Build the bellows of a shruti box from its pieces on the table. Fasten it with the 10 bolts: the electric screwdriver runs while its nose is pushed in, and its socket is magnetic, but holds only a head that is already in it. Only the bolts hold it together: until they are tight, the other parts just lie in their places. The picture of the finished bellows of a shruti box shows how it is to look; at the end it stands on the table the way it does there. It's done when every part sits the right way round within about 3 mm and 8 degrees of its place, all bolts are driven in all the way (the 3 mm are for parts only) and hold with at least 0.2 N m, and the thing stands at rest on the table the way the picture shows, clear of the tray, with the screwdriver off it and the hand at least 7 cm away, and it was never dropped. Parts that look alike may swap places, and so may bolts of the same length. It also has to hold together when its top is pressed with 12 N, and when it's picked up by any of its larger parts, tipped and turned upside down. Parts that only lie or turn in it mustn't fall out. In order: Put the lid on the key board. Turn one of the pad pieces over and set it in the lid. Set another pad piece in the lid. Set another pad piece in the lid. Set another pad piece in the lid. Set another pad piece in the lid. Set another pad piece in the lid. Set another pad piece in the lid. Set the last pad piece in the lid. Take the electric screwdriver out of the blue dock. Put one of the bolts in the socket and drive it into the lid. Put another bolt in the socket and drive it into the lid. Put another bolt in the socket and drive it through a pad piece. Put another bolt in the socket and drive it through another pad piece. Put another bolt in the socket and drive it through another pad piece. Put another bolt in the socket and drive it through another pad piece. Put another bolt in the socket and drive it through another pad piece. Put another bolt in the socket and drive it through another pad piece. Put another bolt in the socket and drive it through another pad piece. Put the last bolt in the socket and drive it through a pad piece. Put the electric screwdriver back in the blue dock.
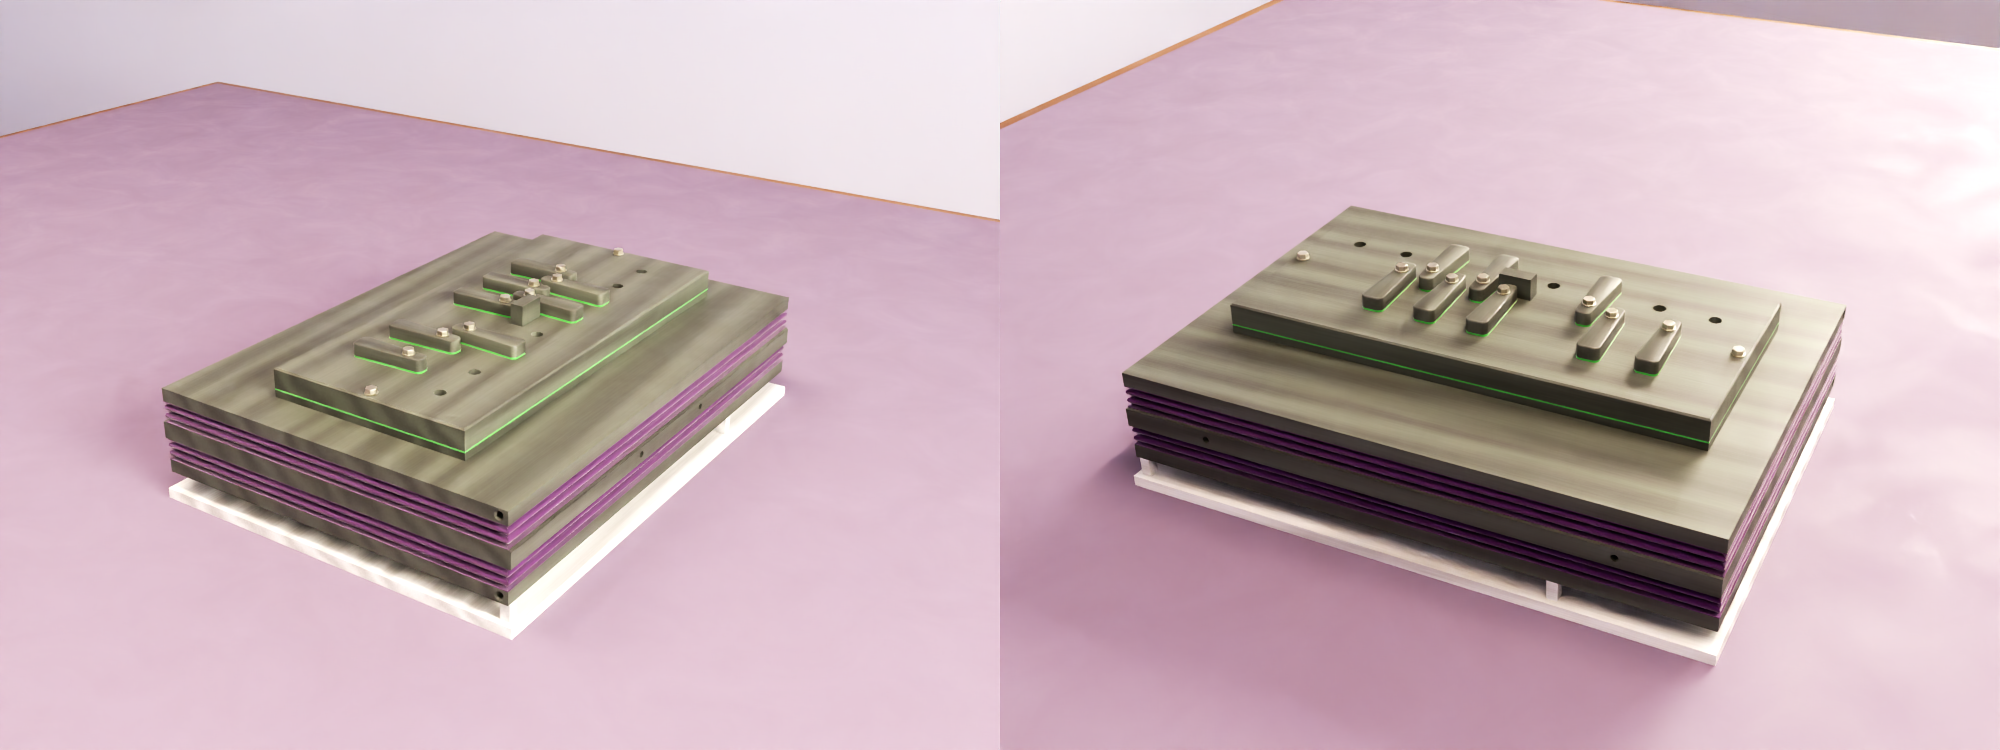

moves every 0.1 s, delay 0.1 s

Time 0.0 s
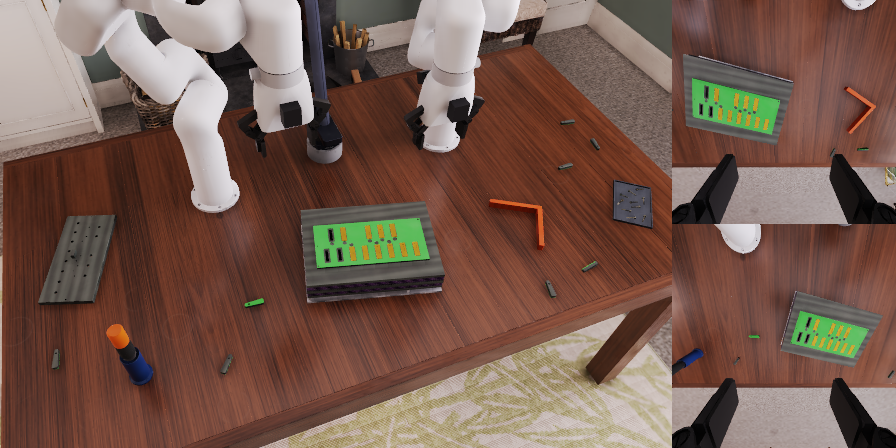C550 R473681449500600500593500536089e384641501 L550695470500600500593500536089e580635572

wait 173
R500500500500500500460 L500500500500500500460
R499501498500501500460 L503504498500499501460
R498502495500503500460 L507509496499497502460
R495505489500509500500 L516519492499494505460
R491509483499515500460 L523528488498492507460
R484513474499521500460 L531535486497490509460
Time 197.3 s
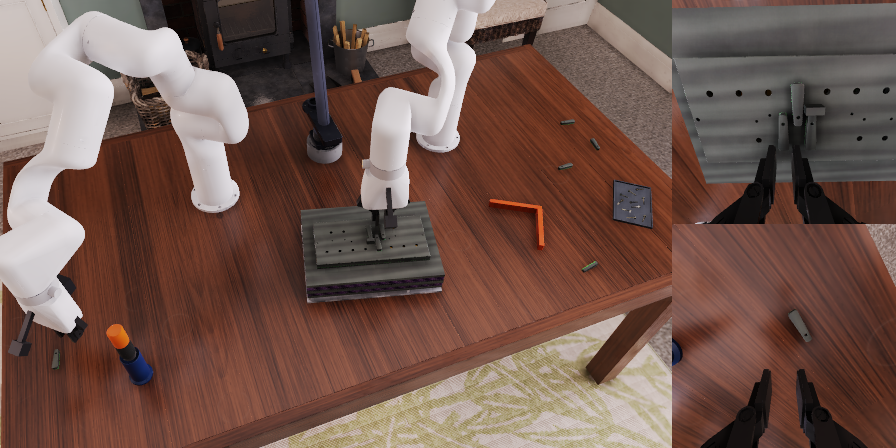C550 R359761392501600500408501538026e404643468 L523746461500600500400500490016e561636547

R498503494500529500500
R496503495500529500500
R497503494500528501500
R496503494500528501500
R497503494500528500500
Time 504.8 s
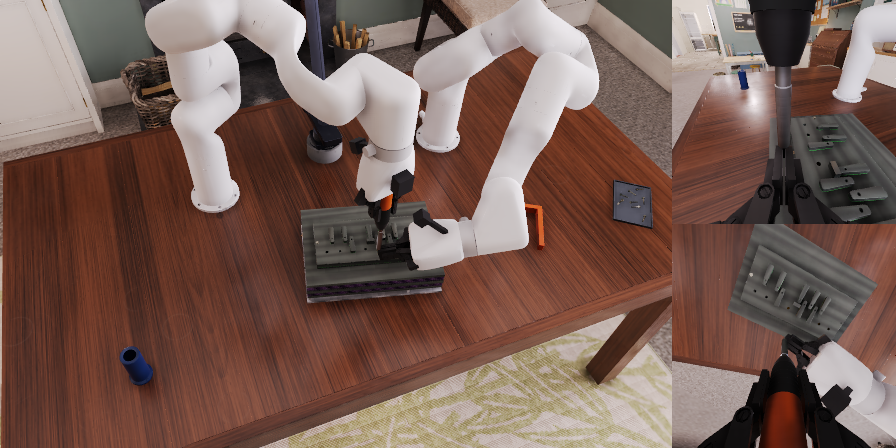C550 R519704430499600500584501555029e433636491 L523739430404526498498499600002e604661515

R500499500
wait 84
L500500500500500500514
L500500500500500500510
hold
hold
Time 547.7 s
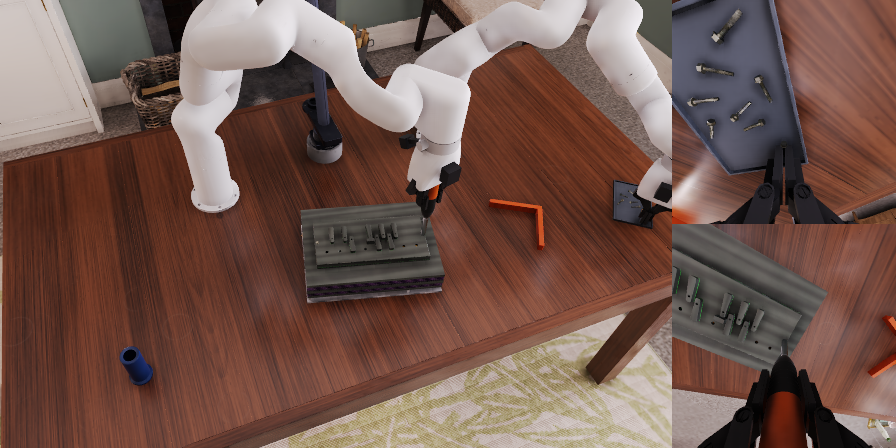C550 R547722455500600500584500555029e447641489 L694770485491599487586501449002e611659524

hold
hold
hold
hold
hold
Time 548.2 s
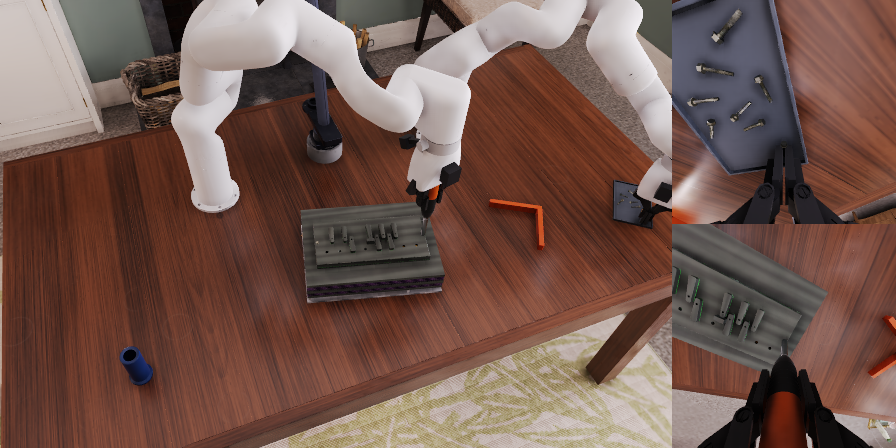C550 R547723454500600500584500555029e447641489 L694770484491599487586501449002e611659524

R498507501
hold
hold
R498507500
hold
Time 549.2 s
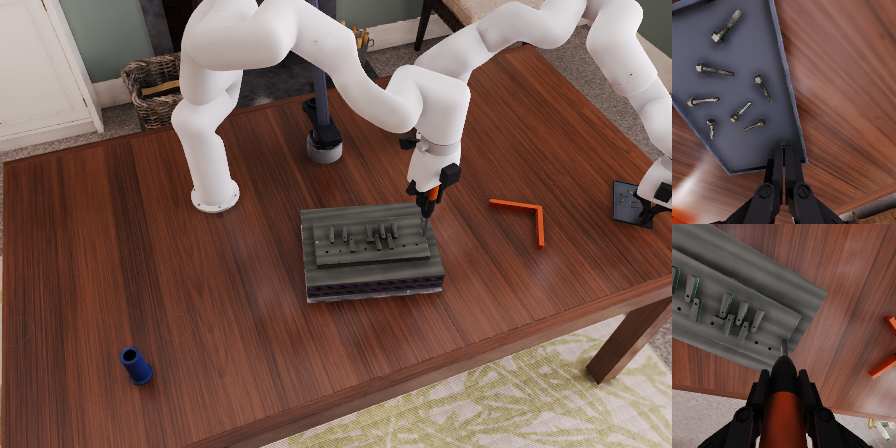C550 R547723455500600500584500555029e447641489 L694770485491599487586501449002e611659524

R498507500
hold
hold
hold
hold
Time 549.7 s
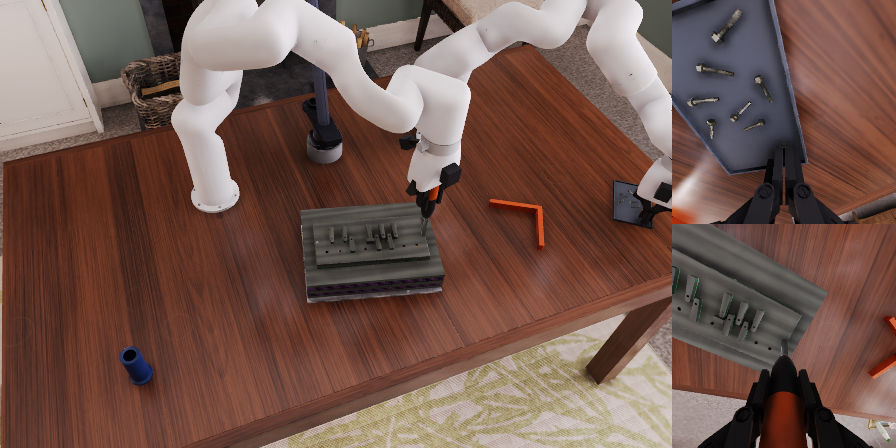C550 R547723455500600500584500555029e447642489 L694770484491599487586501449002e611659524

hold
Re492504471
hold
hold
hold
hold
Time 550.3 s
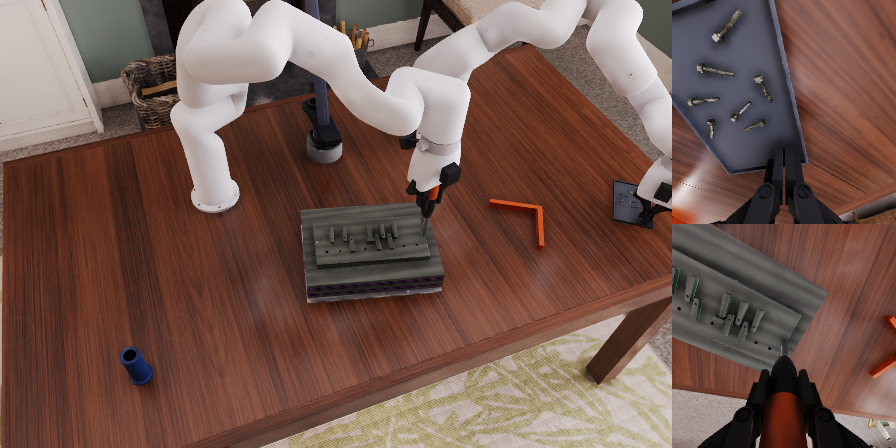C550 R547723455500600500584500555029e445642482 L694770484491599487586501448002e611659524

hold
hold
hold
hold
hold
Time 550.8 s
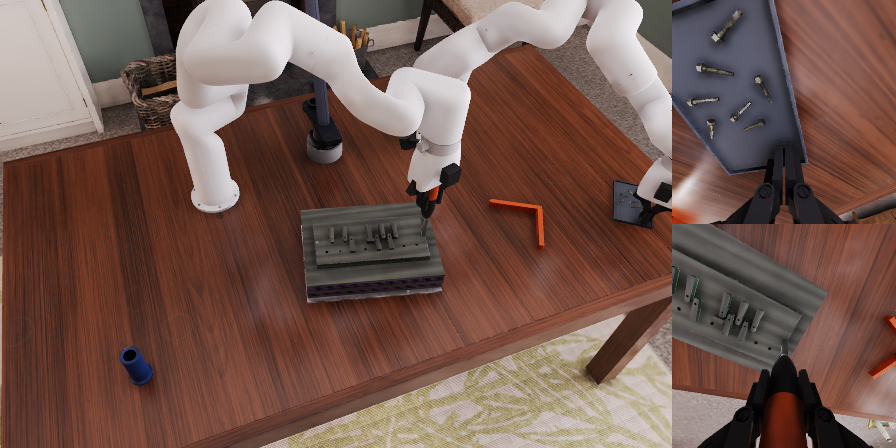C550 R547723455500600500584500555029e445642482 L694770485491599487586501449002e611659524

hold
hold
hold
hold
hold
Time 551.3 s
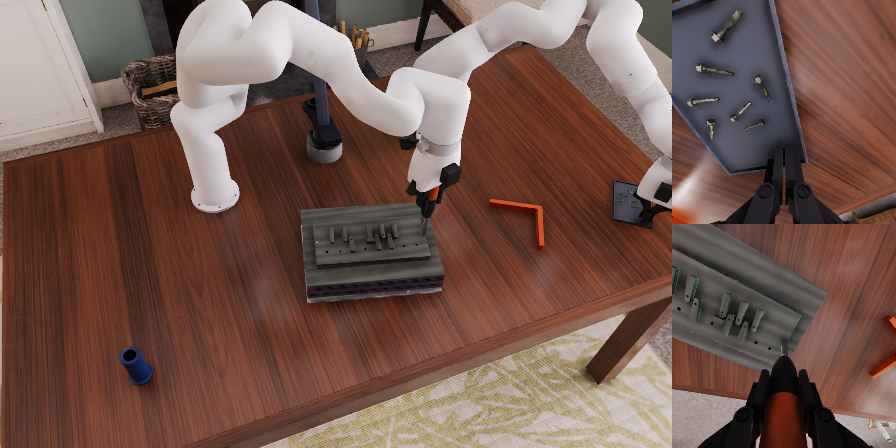C550 R547723455500600500584500555029e445642482 L694770485491599487586501449002e611659524

hold
hold
hold
hold
hold
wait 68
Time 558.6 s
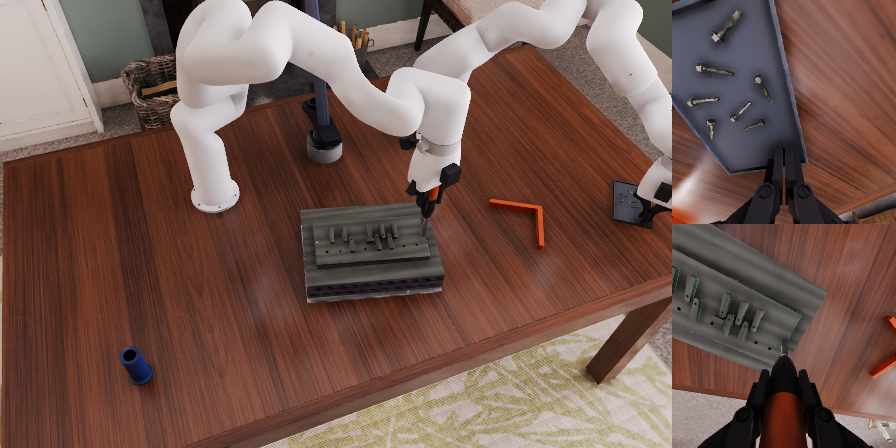C550 R547723455500600500584500555029e445642482 L694770484491599487586501449002e611659524

hold
hold
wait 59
L500499500
L500497500
R498504500 L497491499499502500500
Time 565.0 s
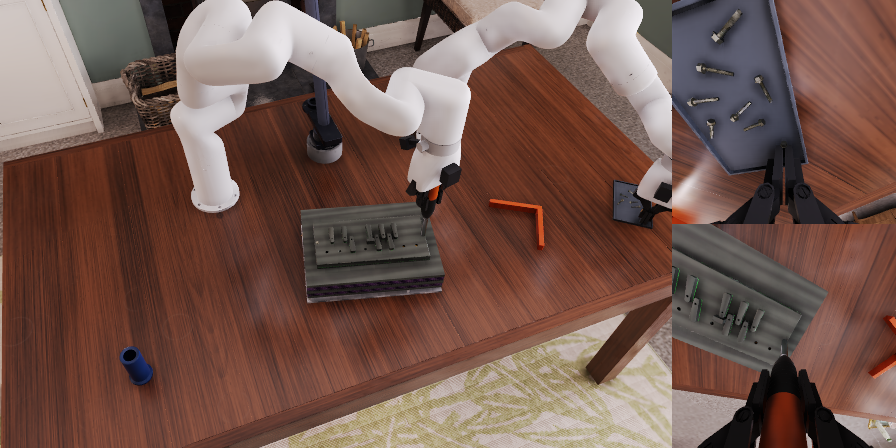C550 R547723455500600500584500555029e445642482 L694770485491599487586501449002e611659524

R499500500 L492485498499505501500
R499495500500501501500 L483481495497510501500
R499491500500502501500 L472481492495516502500
R498486499500507501500 L463484490492522502500
R496482496501513501500 L457485488490526502500
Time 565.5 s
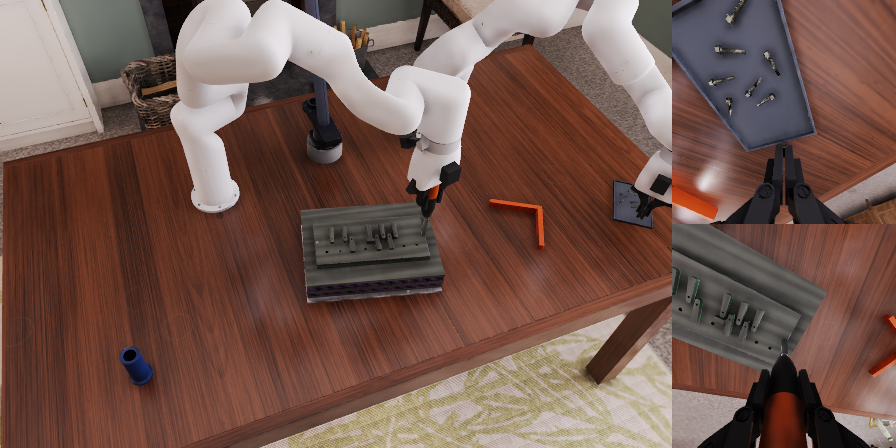C550 R547722455500600499584500554029e445642482 L687763483488598484578499437002e607653528

R492487494500520500500 L455488489490527502500
R489490491500525500500 L454489491489526502500
R490490491500528500500 L453488490487527501500
R490492491500529500500 L455488488487526500500
R490493491500529500500 L454490485487526500500
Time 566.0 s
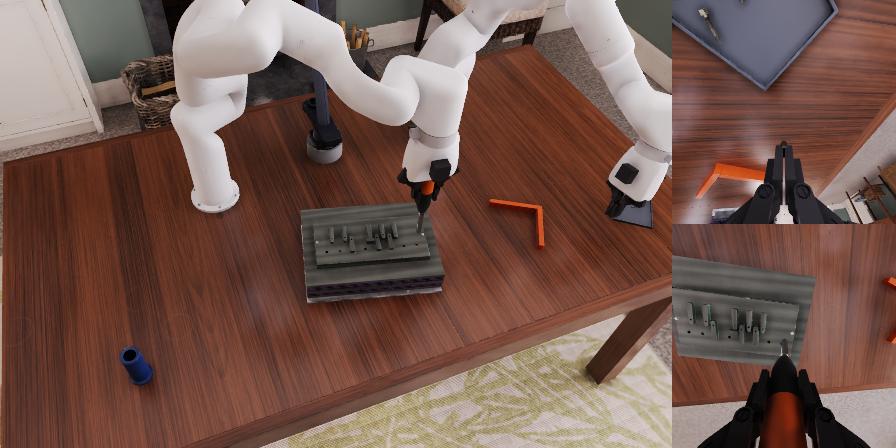C550 R543715451499600500598501520029e442641484 L664756477476594474541485410002e599644537

R490492491500530500500 L453491484486526499500
R489494491500529500500 L454492486485525499500
R489493491500529500500 L453492487484525498500
R490492491500529500500 L453491489483525498500
R489492490500530500500 L452491489483525497500
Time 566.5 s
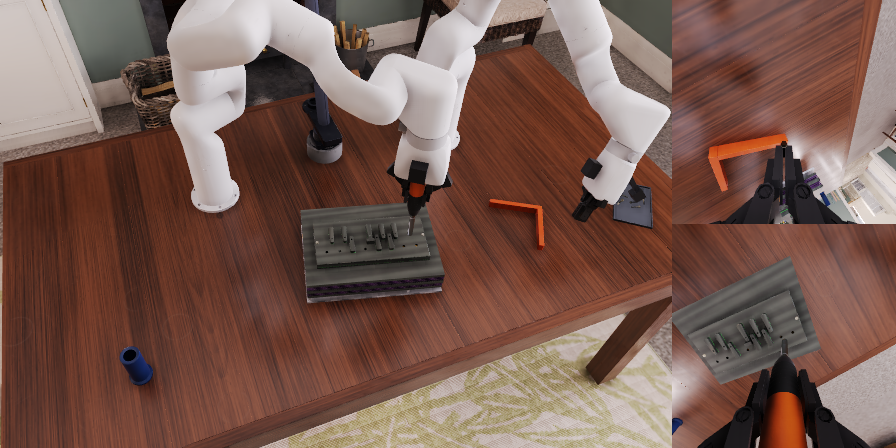C550 R538713447500600500596500473029e439639486 L643752470466587465501463407002e591639543

R489492490500529500500 L453491489482523497500
R489492491500529500500 L452491487482522496500
R489493491500529500500 L453492488481522495500
R489492491500529500500 L453491487480522495500
R489493491500528500500 L454493488480521495500
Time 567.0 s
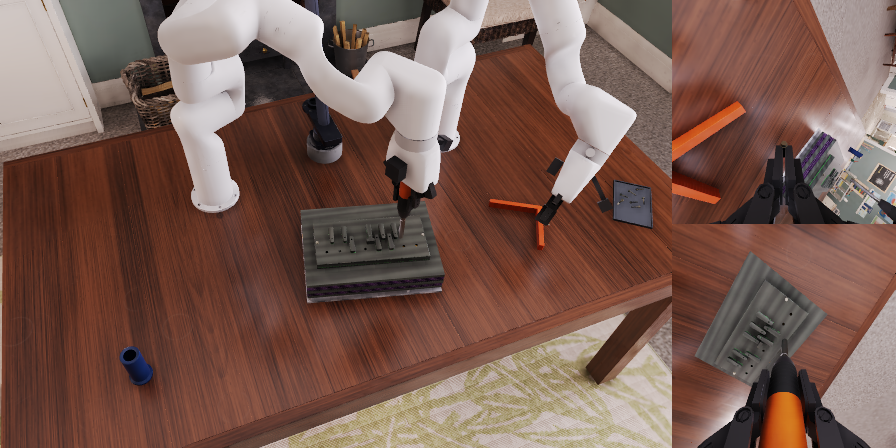C550 R532708442500600501564500423029e436637488 L615746462454576455458436435002e582636548

R488493490500529500500 L452493486480520494500
R490494491500529500500 L454494486480519494500
R490494491500529500500 L456494486478518494500
R490492491500529500500 L454494486477518493500
R489492492500528500500 L454495487477517493500
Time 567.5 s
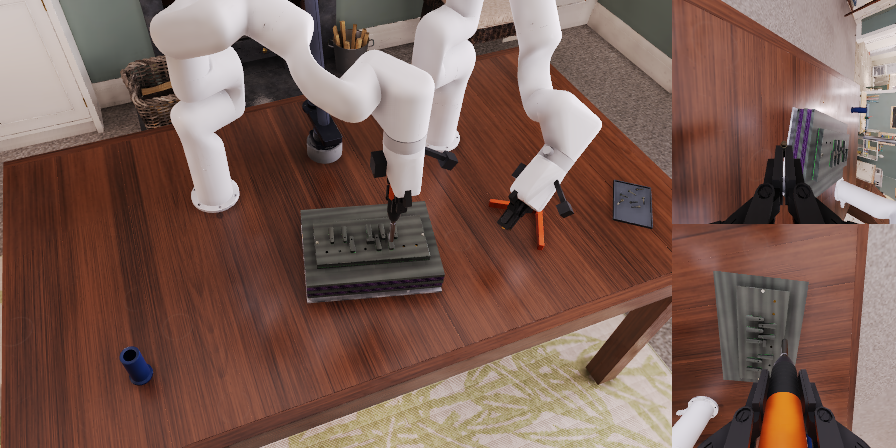C550 R526705437501600500517500401029e433637489 L591743455444564448435427481002e577635550

R490493492500526500500 L453494487477517492500
R491494492500523499500 L454495488476516492500
R495495496501515500500 L454494487476515491500
R496497498500509500500 L453497487476514491500
R498498499500504500500 L452498487475513491500
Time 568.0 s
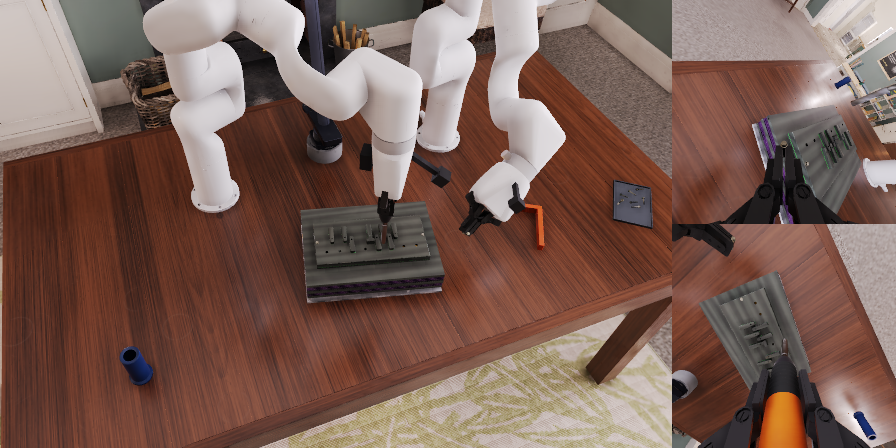C550 R522702433501600501475501403029e431636490 L568740448436550442426440530002e574635549

L455499488475512491500
L452499487474512490500
L451498487474511490500
L453500488476509491500
L456501487478507492500
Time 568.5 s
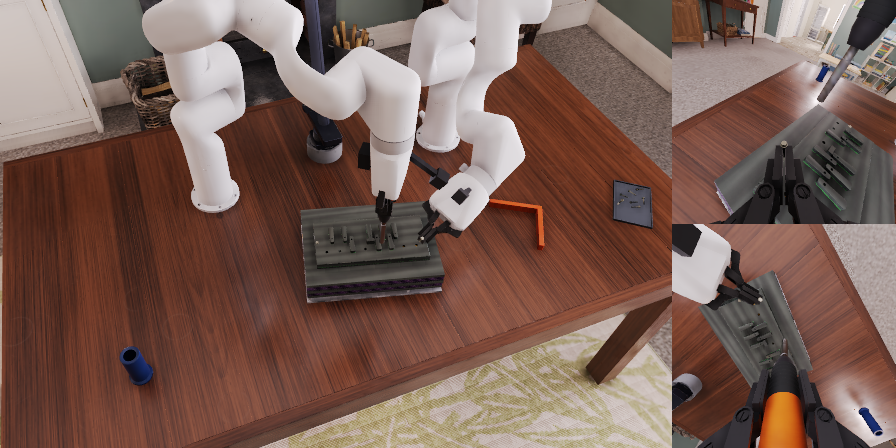C550 R521702433501600500472501404029e431636491 L545739442430536438429471564002e574636543

L466501488484505494500
L476500489491503497500
L487499491496501498500
L493500496
L497500498
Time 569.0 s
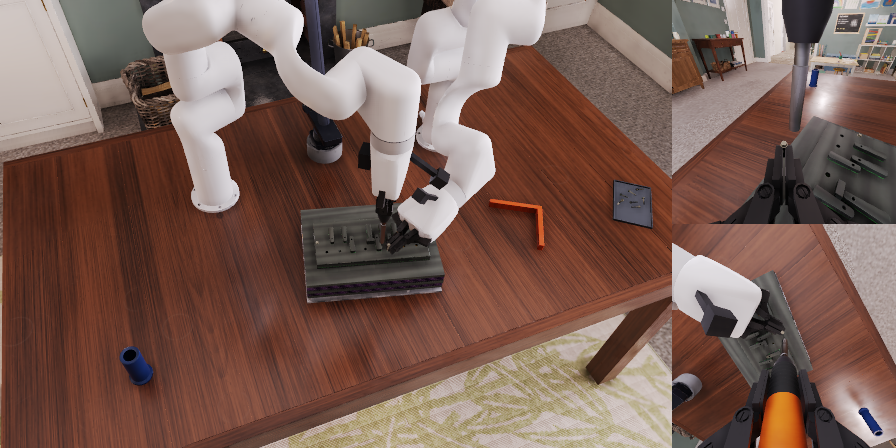C550 R522702433501600501472501404029e431636491 L528740435427526436434499575002e574639534

L500500499
hold
hold
hold
hold
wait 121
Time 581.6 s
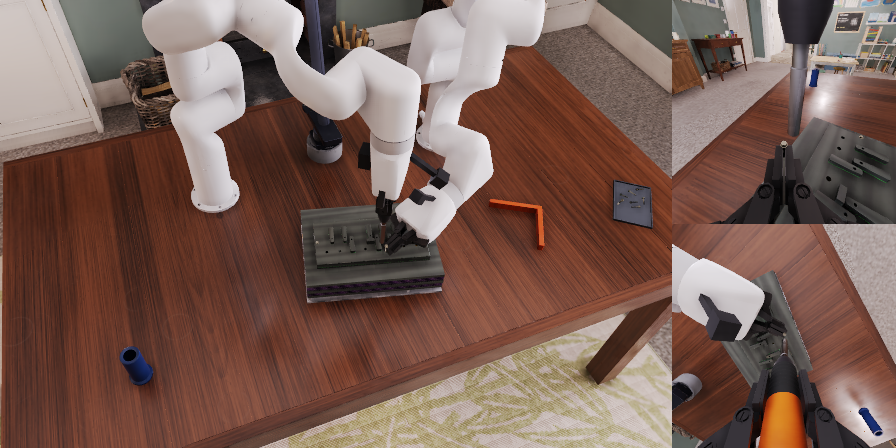C550 R522702433501600501472501404029e431636491 L526740434428526436434500575002e574639534

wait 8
R502500500
R504501499
R505501499
R505501498
R505500499
R503503499
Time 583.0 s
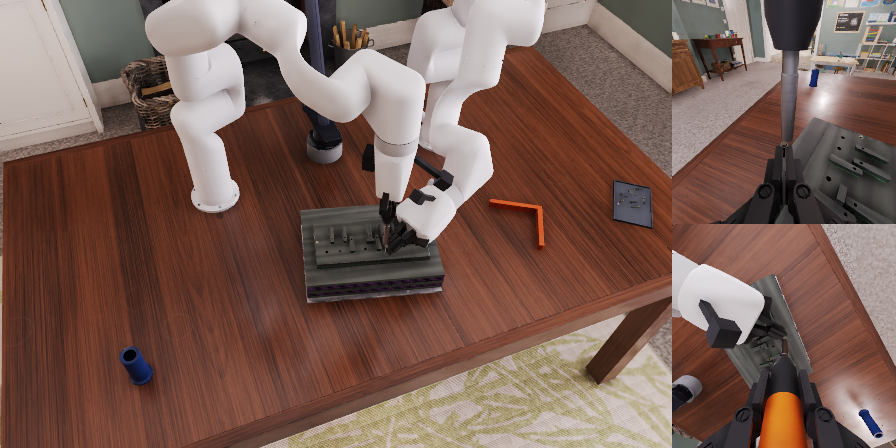C550 R523703432501600501472501404029e432636489 L526740434428526436434500575002e574639534

R501503500
R500503500
R500501500
R500501500
hold
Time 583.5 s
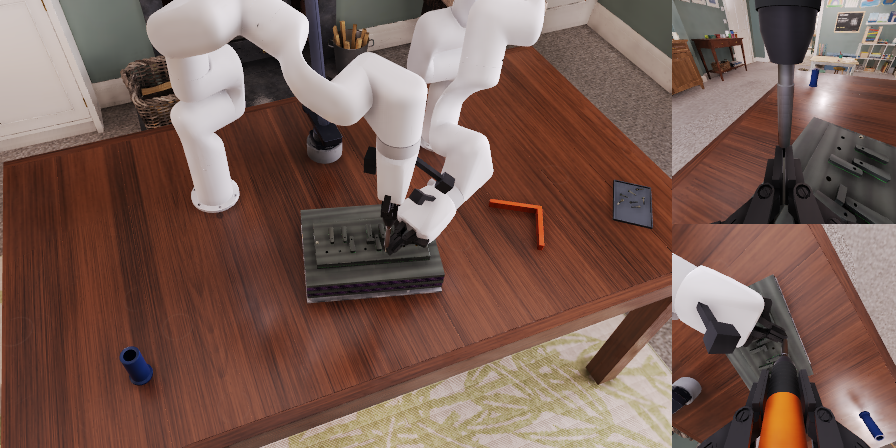C550 R524704432501600501472501404029e433636489 L527740434428526436434500575002e574639534

R500502500
R500499500
hold
L500499500
hold
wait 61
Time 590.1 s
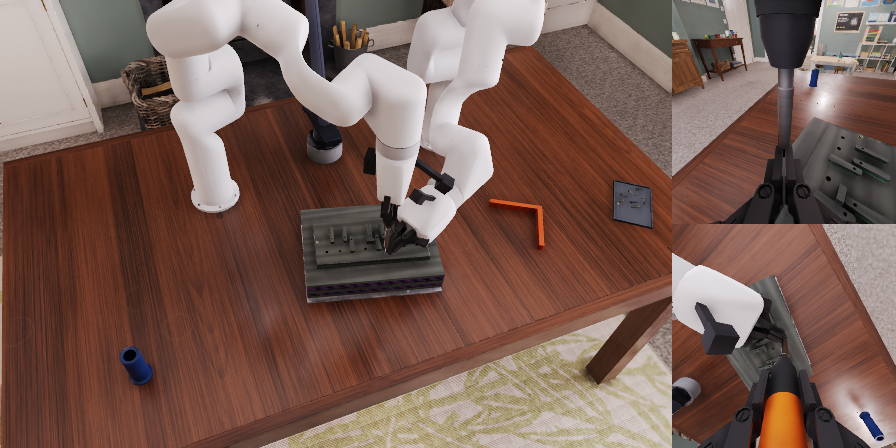C550 R524704432501600500472501404029e433636489 L527739434428526436434500575002e574639534

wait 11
L500500500500500500514
L500500500500500500510
hold
hold
hold
hold
hold
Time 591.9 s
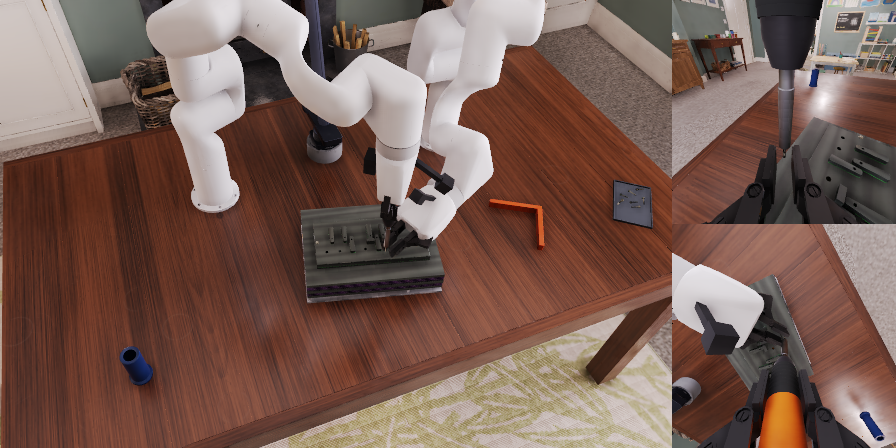C550 R524705432501600501472501404029e433636489 L527739434428526436434500575016e574639534

L501501501
L502501502
L509500506502500501500
L517498509504499501494
R496500502 L528498513508498502500
R491501506 L536497516513497503500
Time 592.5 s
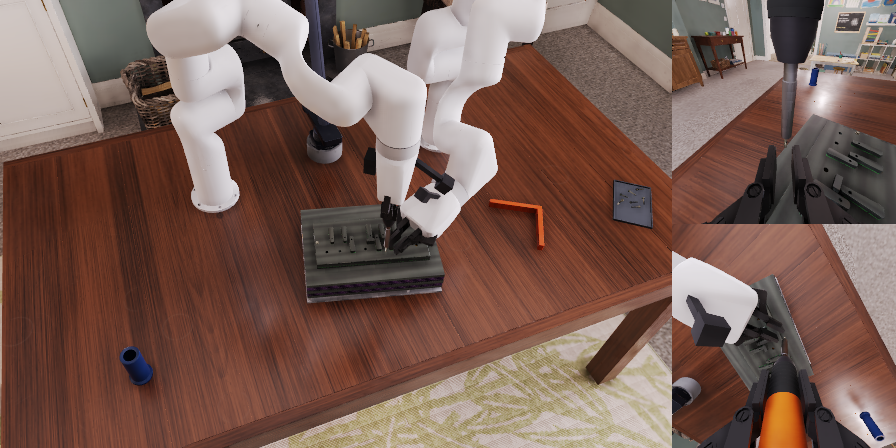C550 R524705432501600501472501404029e433636489 L530739437428528436433497574016e574638537

R480502512 L548499517518495504500
R470503517 L548499518521494505500
R462505521 L551502519523493506500
R460507524 L551503518523492505500
R461508524500500501500 L553505518523491505500
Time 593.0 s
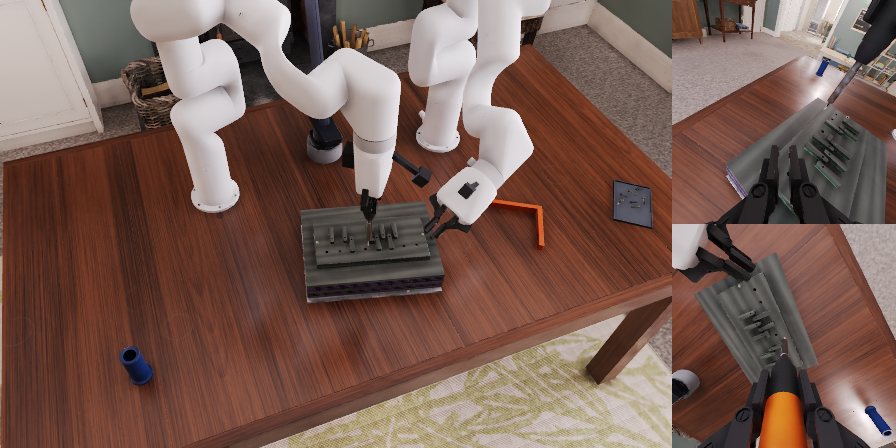C550 R512706439502600500472501404029e423634499 L552739446431541441428469563010e573635548

R463508521 L553504519523491504500
R470511517 L555505521523490504500
R481512511 L550504520522489503500
R490511507 L551506519522488503500
R496507503 L552507516522487503500
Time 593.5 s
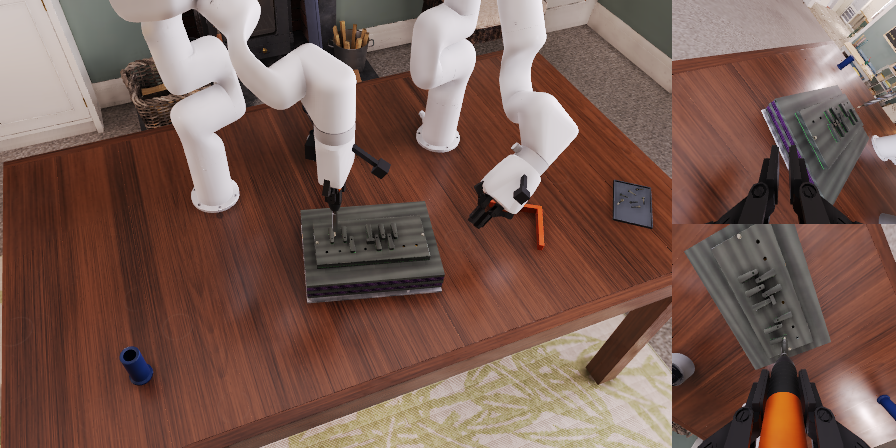C550 R497711448501600500472500404029e411634512 L577741455436556448424446535010e575634552

R500504501 L552509516522487502500
L551508515521487502500
L552507516520486501500
L553508517520485501500
L553507517519484500500
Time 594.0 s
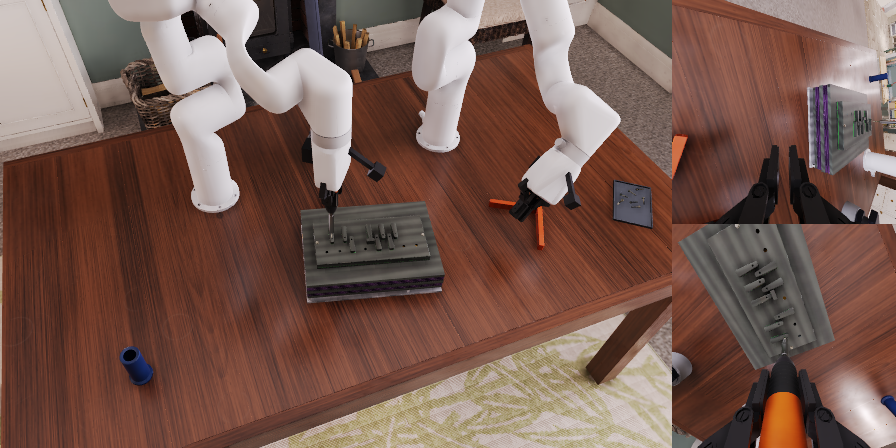C550 R495714449501600500472500404029e410634513 L605745465445573459424436489010e580635550

L552508517519484499500
L553508517519483499500
L553508519518482498500
L552508519517482498500
L551508517517482497500
